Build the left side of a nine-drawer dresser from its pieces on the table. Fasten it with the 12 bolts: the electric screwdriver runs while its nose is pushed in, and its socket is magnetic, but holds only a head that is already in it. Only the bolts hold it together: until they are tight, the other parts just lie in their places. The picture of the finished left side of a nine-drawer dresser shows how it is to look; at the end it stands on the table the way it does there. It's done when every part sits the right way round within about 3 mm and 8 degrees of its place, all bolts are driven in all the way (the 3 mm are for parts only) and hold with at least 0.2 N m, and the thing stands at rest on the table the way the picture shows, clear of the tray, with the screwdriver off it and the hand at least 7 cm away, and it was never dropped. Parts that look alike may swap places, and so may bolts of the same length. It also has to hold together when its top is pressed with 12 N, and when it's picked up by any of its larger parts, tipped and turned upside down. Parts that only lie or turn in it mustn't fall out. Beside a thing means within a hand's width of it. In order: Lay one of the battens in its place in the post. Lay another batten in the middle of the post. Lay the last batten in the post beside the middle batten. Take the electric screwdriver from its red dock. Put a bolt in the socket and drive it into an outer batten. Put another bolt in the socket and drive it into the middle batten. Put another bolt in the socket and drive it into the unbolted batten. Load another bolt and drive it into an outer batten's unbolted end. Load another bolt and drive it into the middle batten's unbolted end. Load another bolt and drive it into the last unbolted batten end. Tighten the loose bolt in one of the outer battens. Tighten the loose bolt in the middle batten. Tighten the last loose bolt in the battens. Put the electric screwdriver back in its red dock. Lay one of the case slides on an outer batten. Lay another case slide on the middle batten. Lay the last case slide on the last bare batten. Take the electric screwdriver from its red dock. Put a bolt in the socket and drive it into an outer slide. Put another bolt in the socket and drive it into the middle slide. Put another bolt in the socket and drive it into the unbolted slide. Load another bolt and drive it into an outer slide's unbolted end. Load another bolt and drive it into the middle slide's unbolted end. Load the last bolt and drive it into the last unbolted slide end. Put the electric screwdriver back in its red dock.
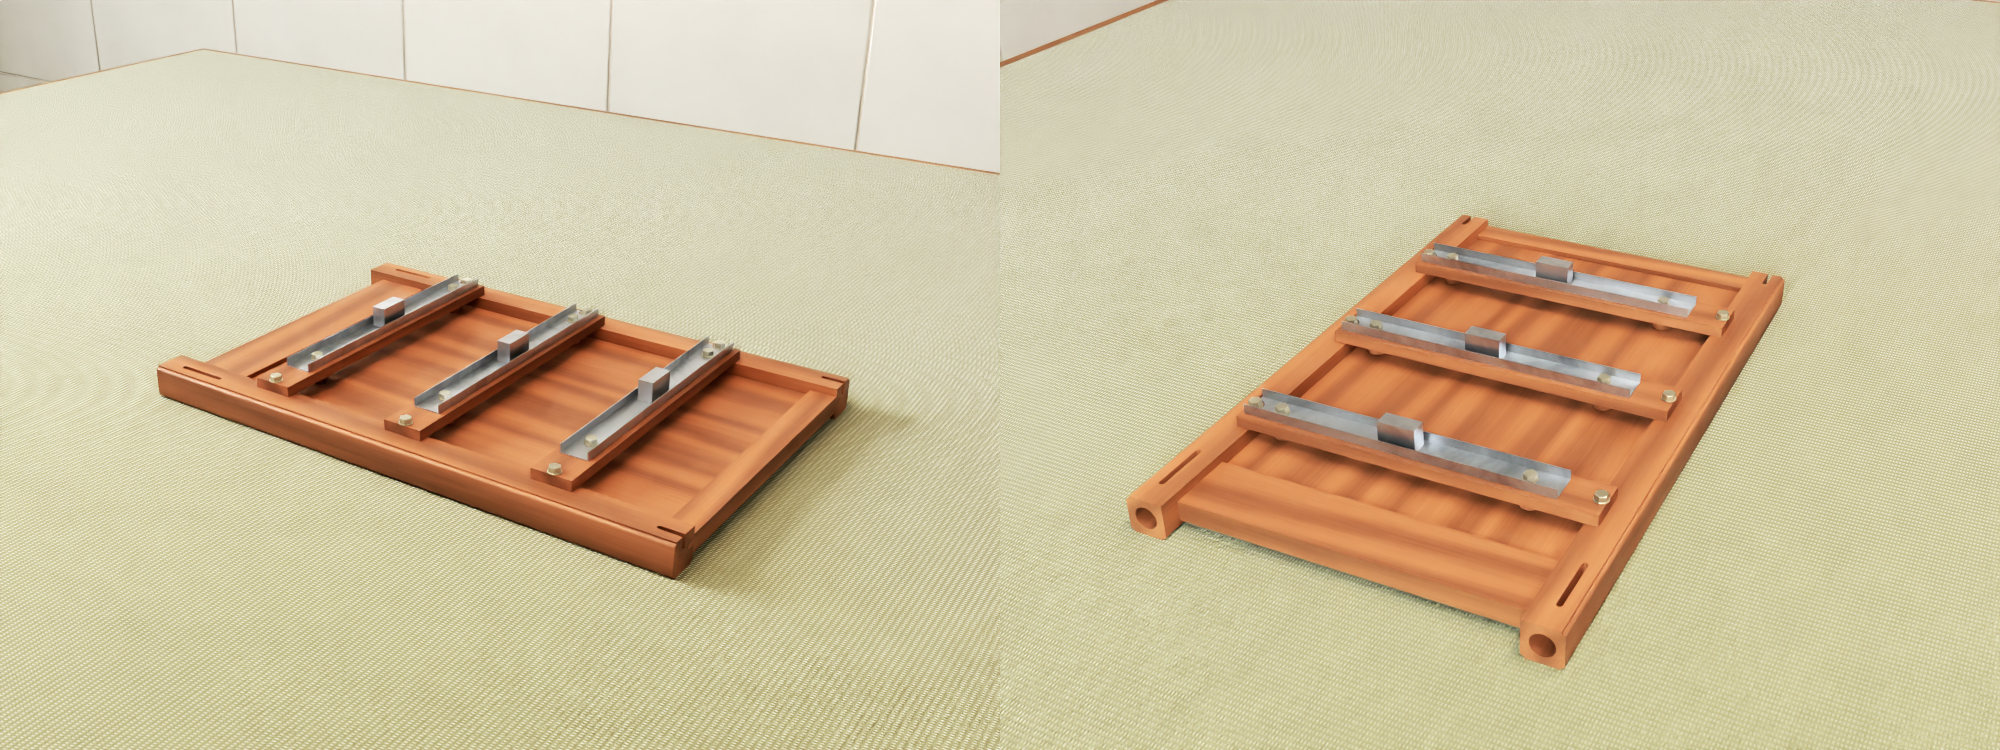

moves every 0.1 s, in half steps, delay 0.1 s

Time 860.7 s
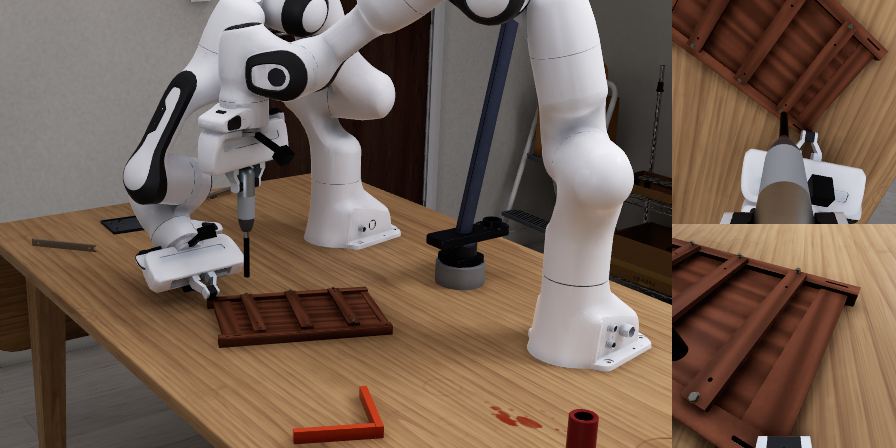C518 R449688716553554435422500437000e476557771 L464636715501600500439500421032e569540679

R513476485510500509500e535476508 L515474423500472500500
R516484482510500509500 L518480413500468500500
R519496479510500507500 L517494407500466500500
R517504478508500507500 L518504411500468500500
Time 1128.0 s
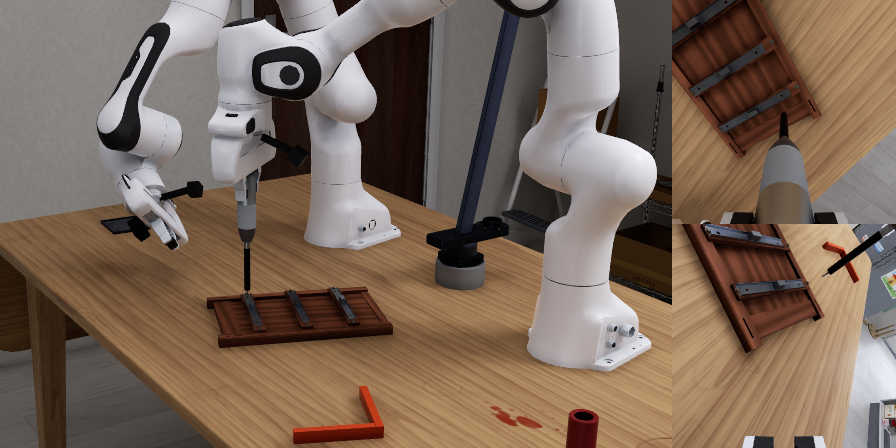C518 R426670739547556432480432430011e464545804 L468633687502600500474501403032e577536670

R476504595498468548500 L517526505500488500500
R476504595499464546500 L510522503498492499500
R478502596499462546500 L504516501
R478502596499462544500 L502508501500500500500
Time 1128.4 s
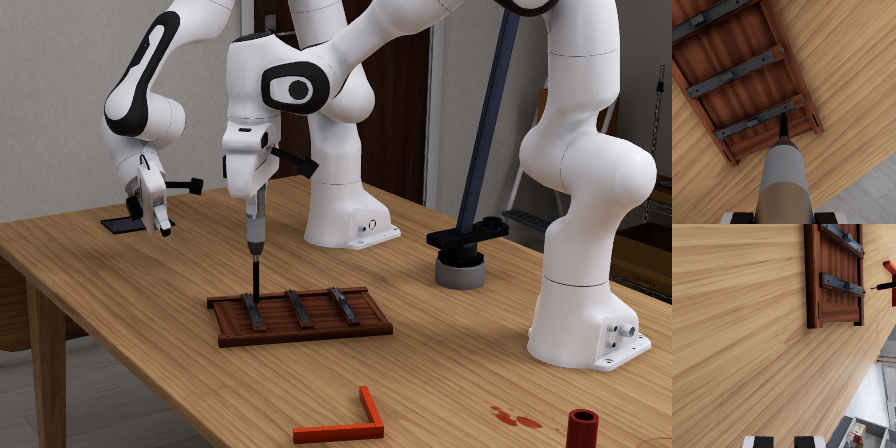C518 R421671760541570441522430432011e469540810 L471638688502600499481500402032e577536670

R478502596502460542500 L500502500
R478502596503458540500
R474500593503458540500
R474502593503456539500
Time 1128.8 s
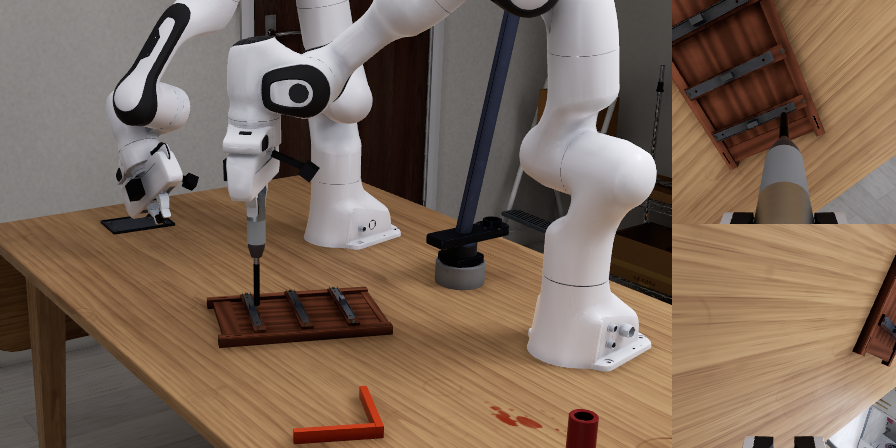C518 R416671780533582453561443445011e474538815 L471639688501600500481500402032e577536670

R474502593506454537500
R476504595506454535500
R476508595507454533500
R476512595510452530500
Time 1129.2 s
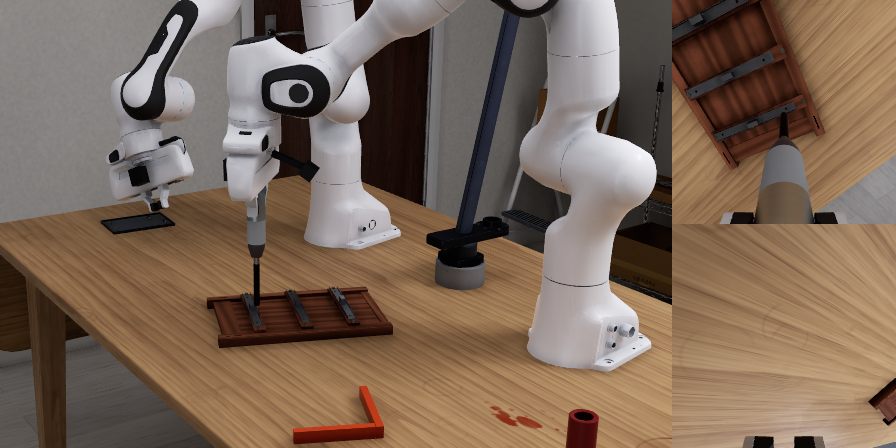C518 R410672800524590465589465470011e476536819 L471639688501600500481500402032e577536670

R474514594510450528500
R474518594510450528500
R473520596513450527500
R476522595513448525500
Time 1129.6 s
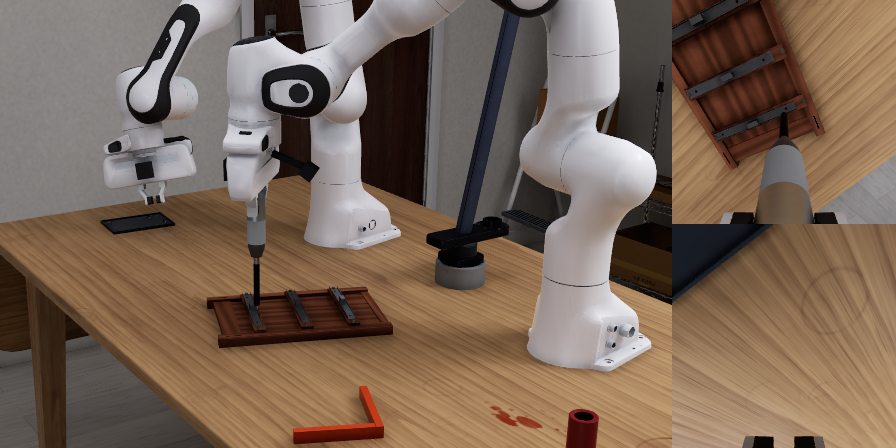C518 R405675820515597479599485504011e473537822 L471639688501600500481500402032e577536670

R473526596514448523500
R474528594515450519500
R476532589516454517500
R479532577514460515500
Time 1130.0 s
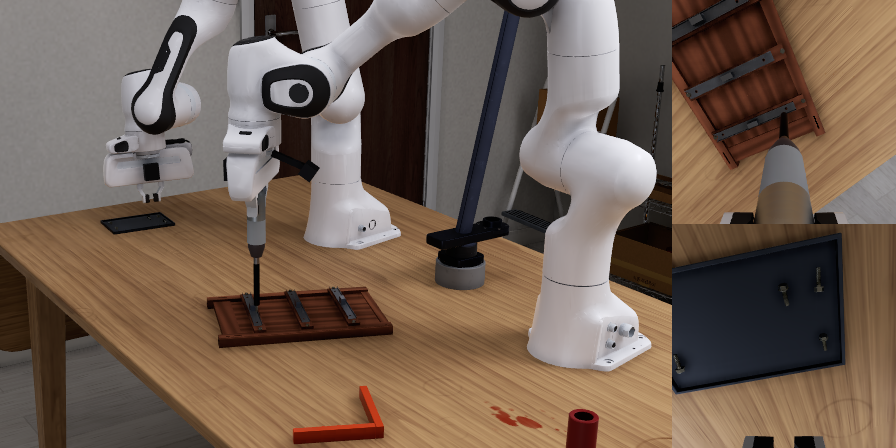C518 R400681840506600493592498540011e467541825 L471639688501600500481500402032e577536670

R484532560513468512500
R490526541510478509500
R495520524505488506500
R497510511503496503500
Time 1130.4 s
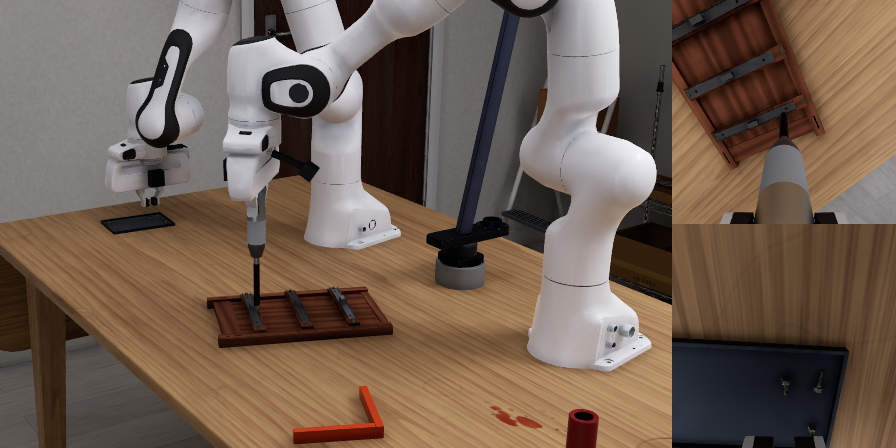C518 R397686849500600499583500556011e461544828 L471639688501600500481500402032e577536670

hold
R500502500
hold
hold
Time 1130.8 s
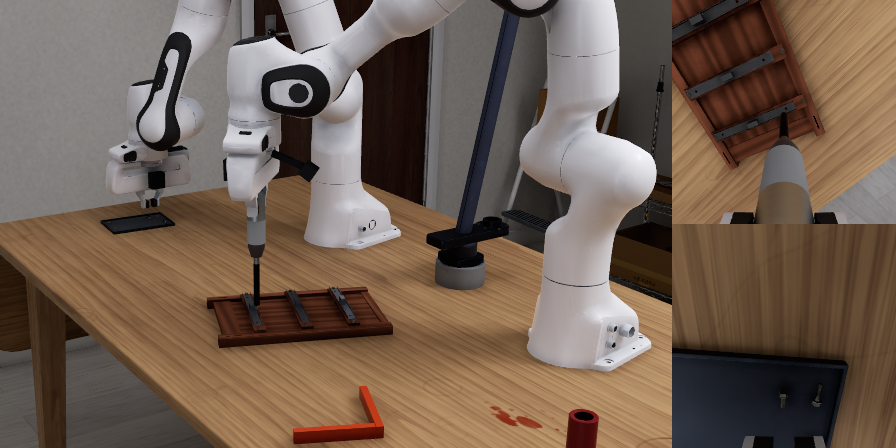C518 R397687850500600500583500556011e460545828 L471639688502600500481500402032e577536670

hold
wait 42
R501506498 L500502500
R501514498 L500504500
R501522496 L501508498
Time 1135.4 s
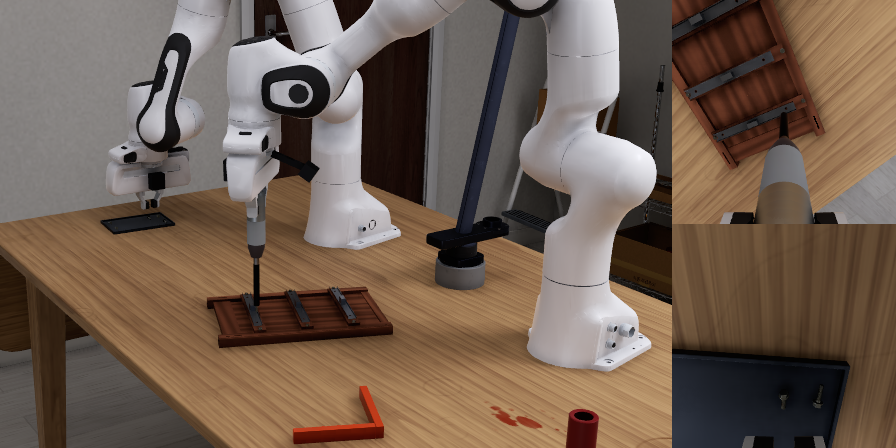C518 R397689850500600500583500556011e459546828 L471640688502600500481500402032e576536670

R501522496 L499510496
R501520496 L499512496
R500514500 L499510498
R502510501 L501506498
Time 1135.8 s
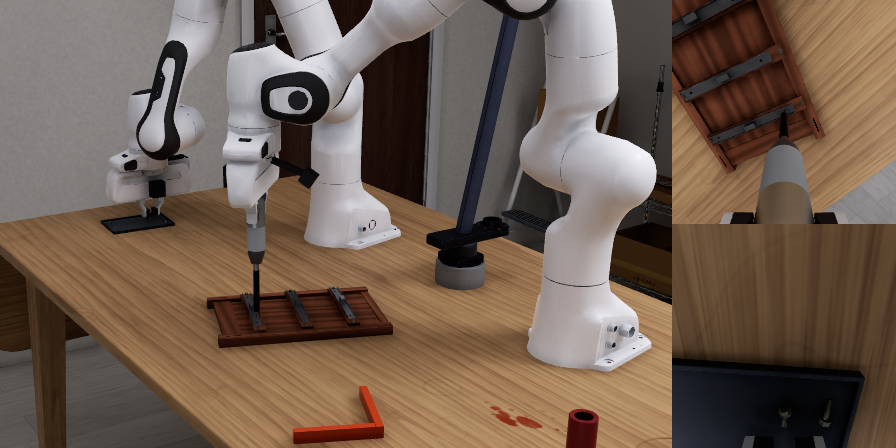C518 R398693849500600500583500556011e456548829 L471642687502600500481500402032e575537669

R499506502 L501504498
R500506500 L500502500
L500502500
R500502500
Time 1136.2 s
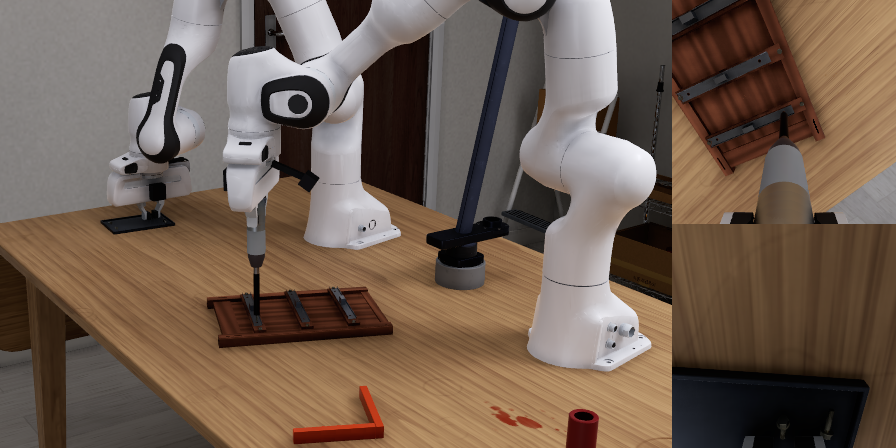C518 R398694849500600500583500556011e455549829 L471643687501600500481500402032e574537669

hold
R500502500
hold
R498502499
hold
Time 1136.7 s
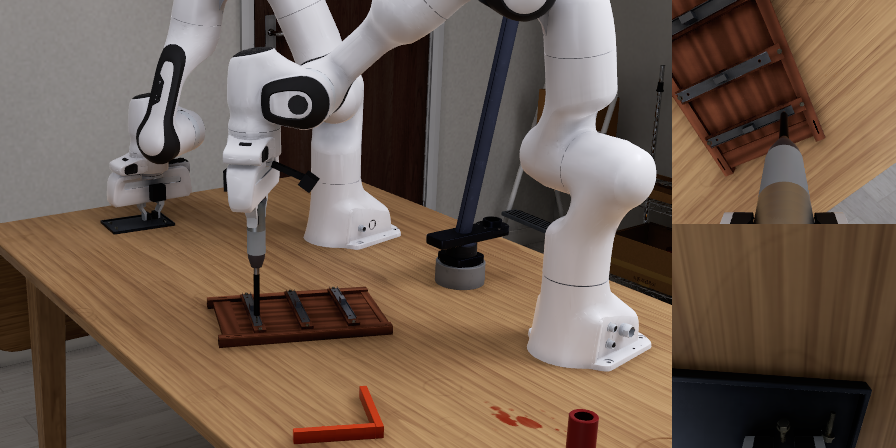C518 R398694849500600500583500556011e454549829 L471643687502600500481500402032e574537669

R500502500
hold
hold
R500500500500502500497
hold
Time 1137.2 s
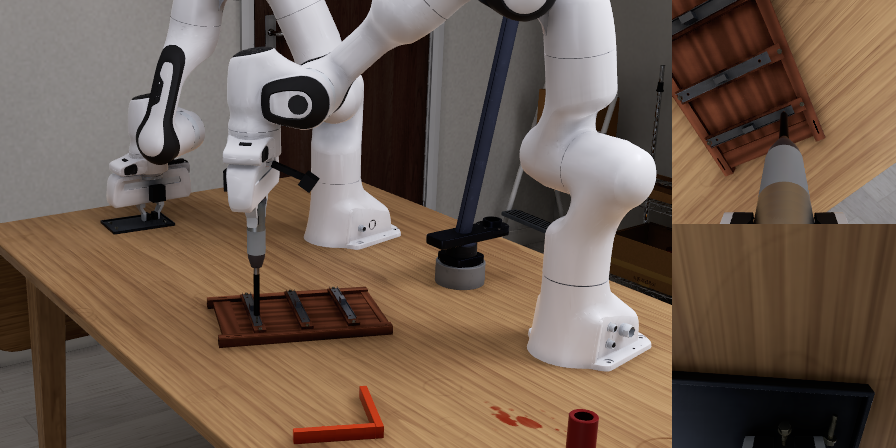C518 R398695849500600500583500556011e454549829 L471643687502600500481500402032e574537669

R500500500500500500500
hold
hold
R502500501
hold
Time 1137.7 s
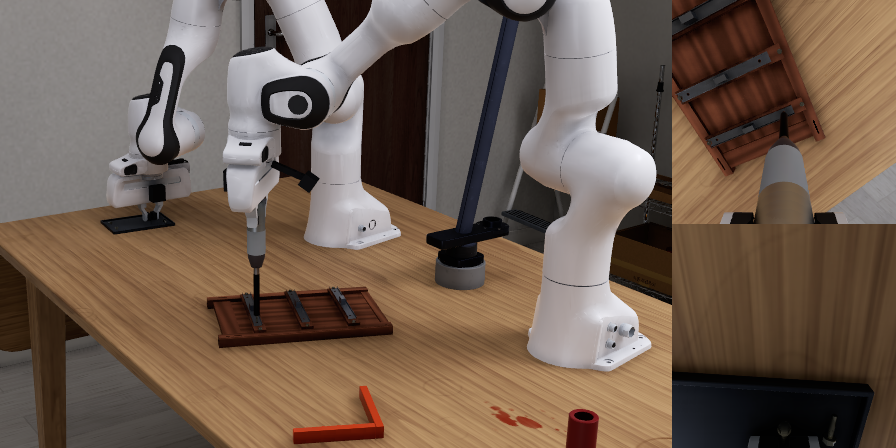C518 R398695849500600500583500555006e454549829 L471643687502600500481500402032e574537669

hold
R500502500
hold
hold
R499500502500500500494
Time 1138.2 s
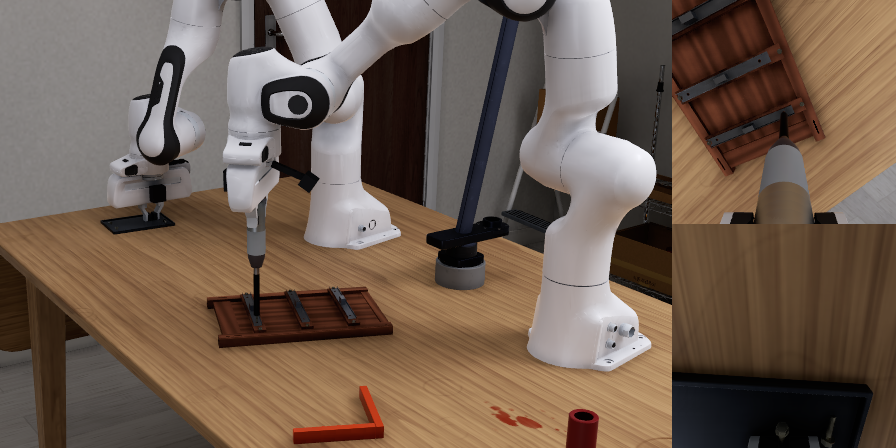C518 R398695849500600500583500556006e454549830 L471643687502600500481500402032e574537669

hold
R500500500
hold
hold
hold
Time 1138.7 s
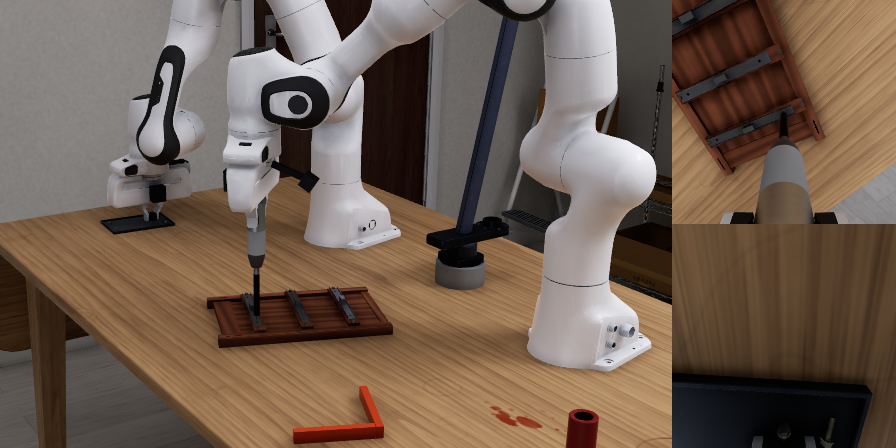C518 R398695849500600500583500556002e454549830 L471643687502600500481500402032e574537669

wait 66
L500500500
L500502500
hold
L501502498
L501502498
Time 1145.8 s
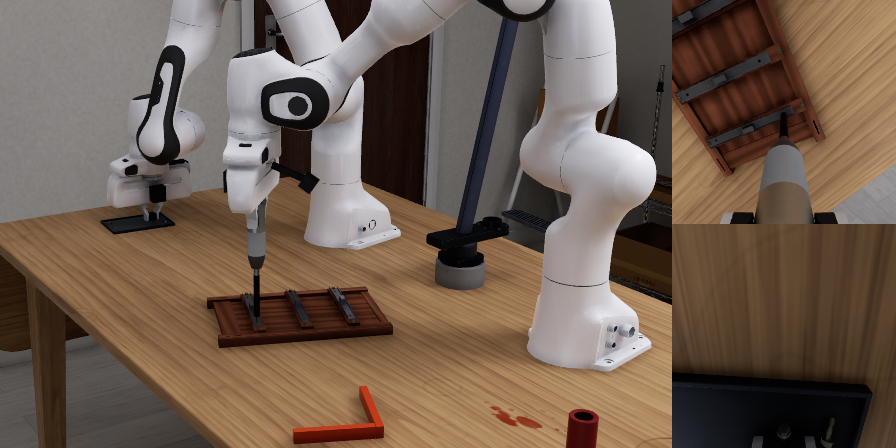C518 R398695849500600500583500555002e454549830 L471644687501600500481500402032e574537669

hold
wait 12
L499498502
hold
L499498502
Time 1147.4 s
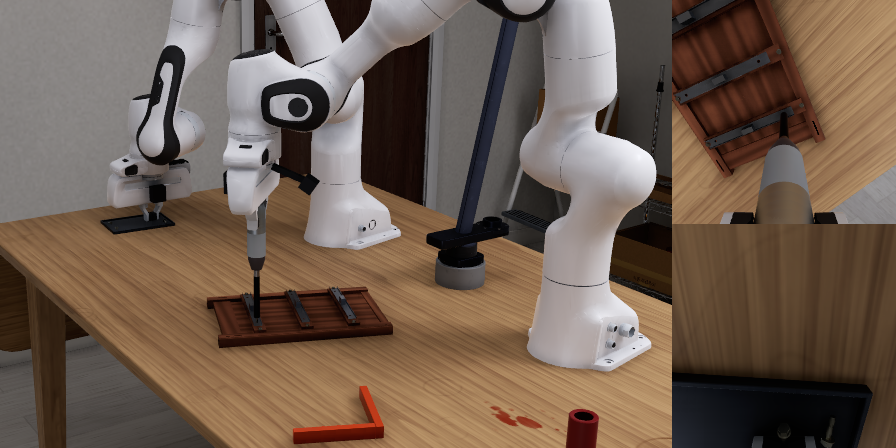C518 R398695849500600500583500555002e454549830 L471644687501600500481500402032e574537668

hold
L502500501
L502502501
L500504500
L500504500
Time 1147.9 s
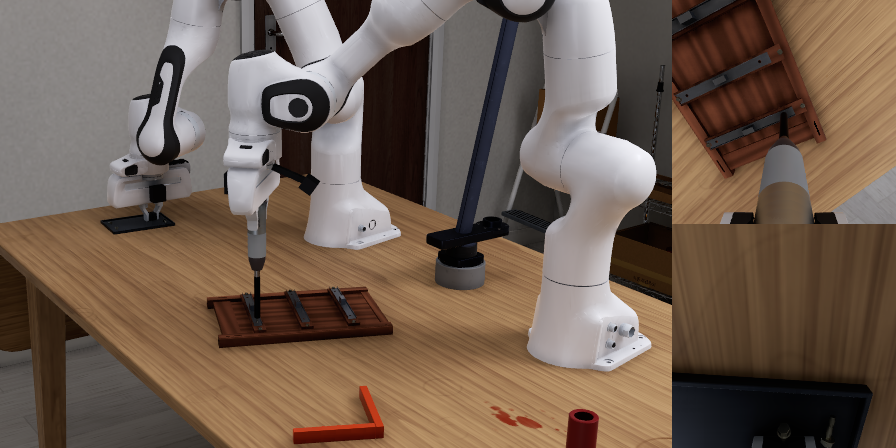C518 R398695849500600500583500556002e454549830 L471645687501600500481500402032e574538668

L499502502
L499500502
hold
hold
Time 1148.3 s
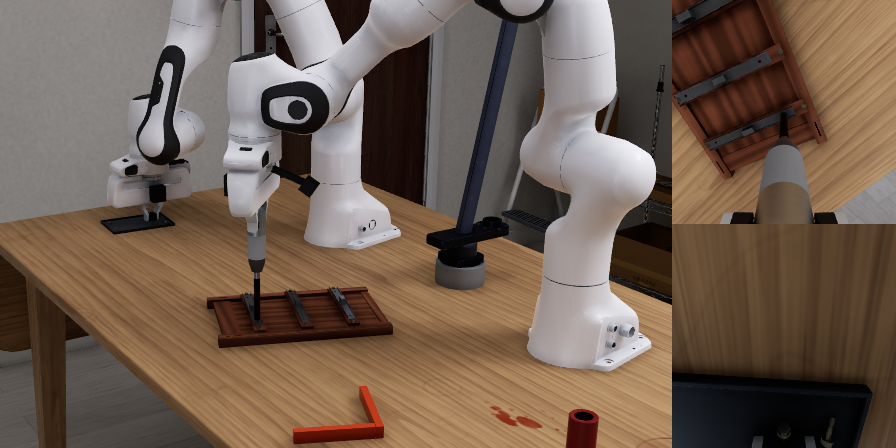C518 R398695849500600500583500555002e454549830 L471645687502600500481500402032e573538668

hold
hold
hold
hold
hold
hold
hold
L500500500
hold
L500502500
hold
hold
hold
hold
hold
hold
hold
hold
hold
hold
hold
L500500500
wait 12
L500498500
L500496500
L500494500
hold
L498496499
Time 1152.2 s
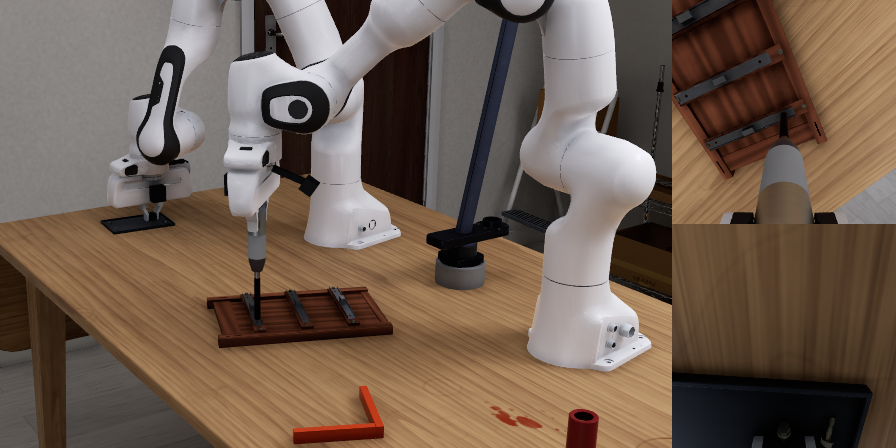C518 R398695849500600500583500556002e454549830 L471645687501600500481500402032e574538668

hold
L498498499
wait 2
L500500500
L500502500
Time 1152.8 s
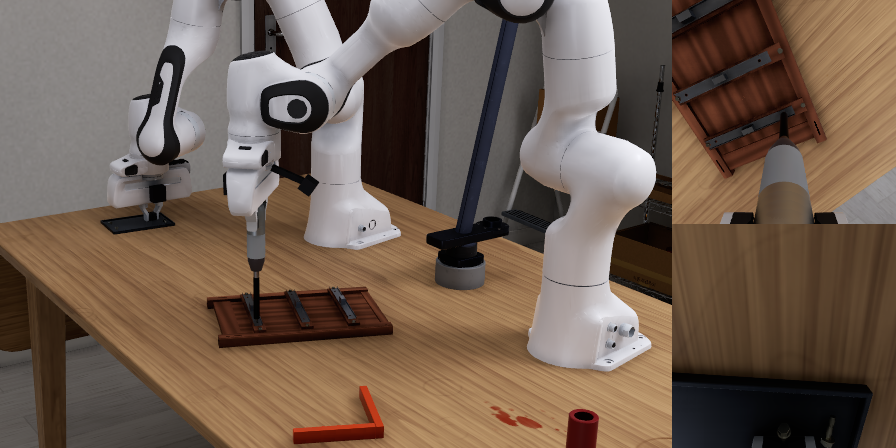C518 R398695849500600500583500556002e454549830 L471645687502600500481500402032e573538668

L500504500
hold
hold
hold
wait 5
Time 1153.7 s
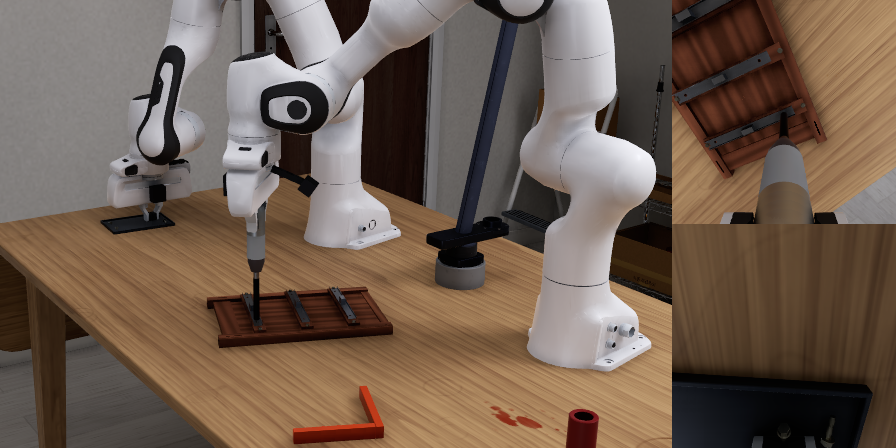C518 R398695849500600500583500556002e454549830 L471645687502600500481500402032e573538668

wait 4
L500500500
L500496500
hold
hold
L500496500
hold
hold
hold
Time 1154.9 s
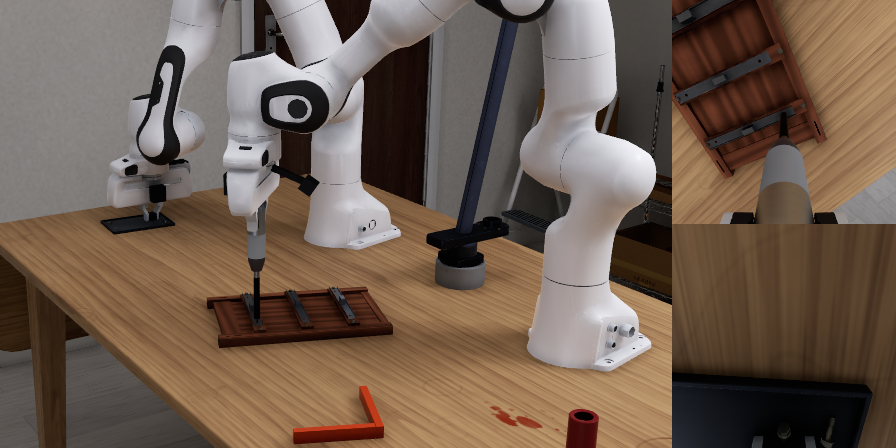C518 R398695849500600500583500556002e454549830 L471645687502600500481500402032e574538668

hold
L502500499
hold
L500502500
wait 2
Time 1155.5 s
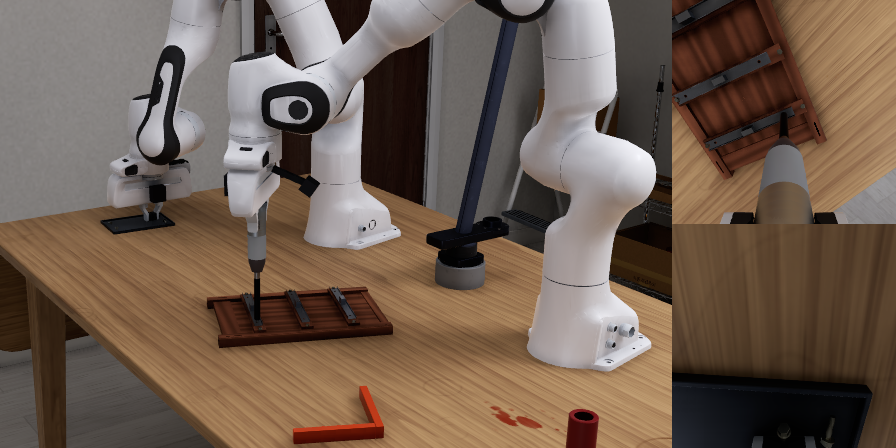C518 R398695849500600500583500555002e454549830 L471645687502600500481500402032e573538668

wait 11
L500500500
hold
L502504501
L502506501
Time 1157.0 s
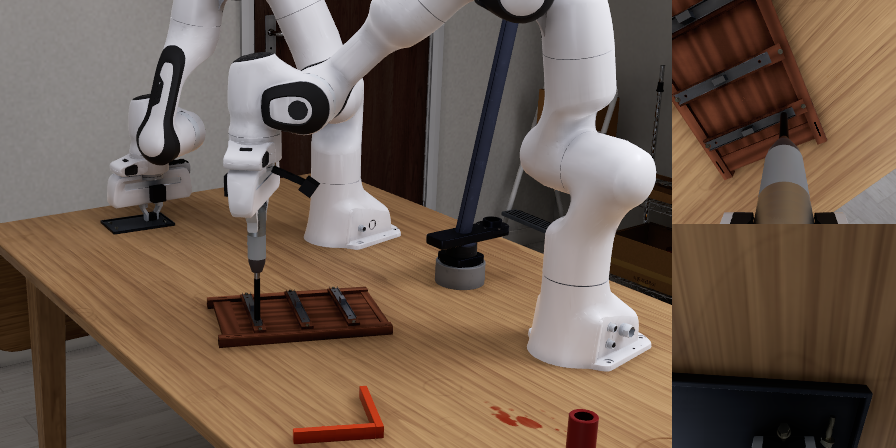C518 R398695849500600500583500555002e454549830 L471645687501600500481500402032e573538668

L502508501
L502508499
L502510499
hold
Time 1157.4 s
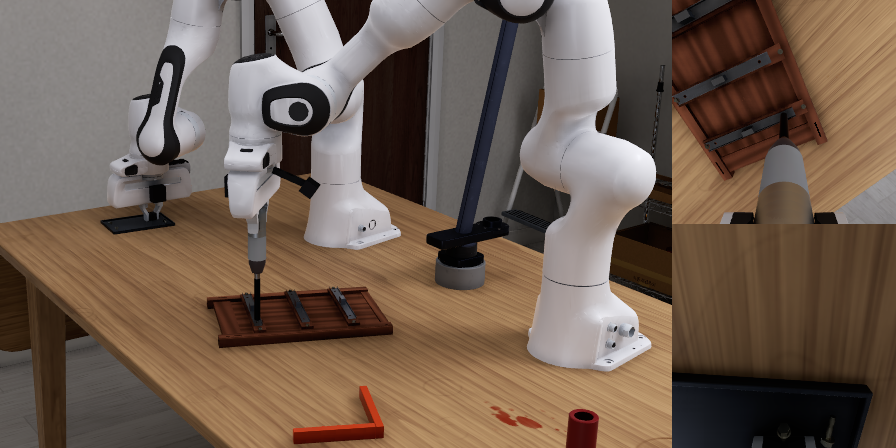C518 R398695849500600500583500556002e454549830 L471646687501600500481500402032e573538668

hold
hold
L502508499
hold
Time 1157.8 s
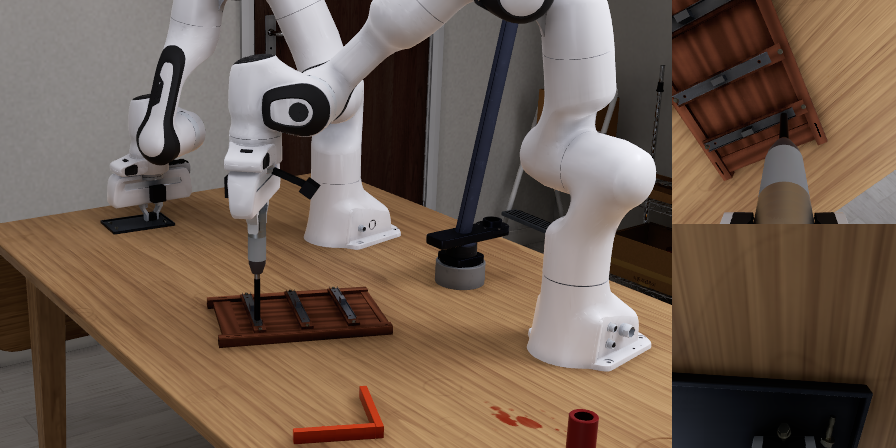C518 R398695849500600500583500556002e454549830 L471646687501600500481500402032e573538668

hold
hold
L502508501
hold
